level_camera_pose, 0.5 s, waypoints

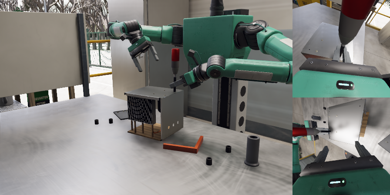R 5 140 1248, 38 81 -44, -78 54 32, 90. L 114 221 1126, -74 42 52, 56 -4 83, 10. Camera 438, -1 24 97, 100 3 0
R501535562538581456422554532090 L528555532426542552556496583010

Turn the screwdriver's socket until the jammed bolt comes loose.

L528555531426543551556497583024
